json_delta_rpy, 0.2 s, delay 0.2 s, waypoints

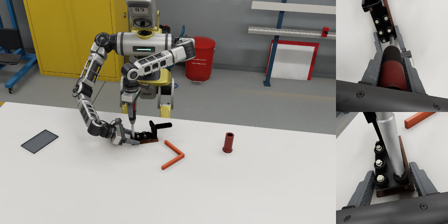R 483 -14 17, -24 85 -47, 96 26 0, 58. L 501 -22 187, 0 0 -100, 97 -25 0, 33. Base. Camera 1684 150 1055, -81 -1 -59, -3 100 2

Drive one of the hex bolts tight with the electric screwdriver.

{"right": {"position": {"x": -0.2, "y": 0.0, "z": -1.0}, "rotation": {"roll": 0.0, "pitch": -0.4, "yaw": 0.0}, "grip": 0.41}, "left": {"position": {"x": 1.4, "y": 0.0, "z": 1.0}, "rotation": {"roll": 0.0, "pitch": 0.1, "yaw": -0.9}, "grip": 0.09}}
